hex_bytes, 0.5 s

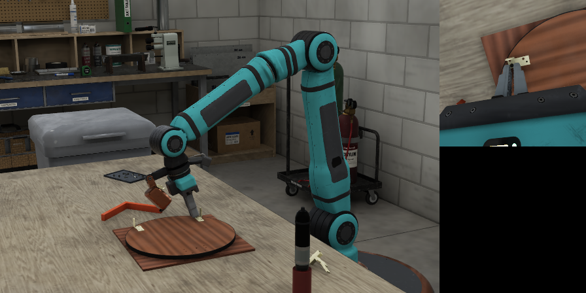R -86 606 1763, 28 95 11, 38 0 -93, 6. Camera 644, 0 23 97, 100 2 0

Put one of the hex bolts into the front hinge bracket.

7F3800815800800800F84
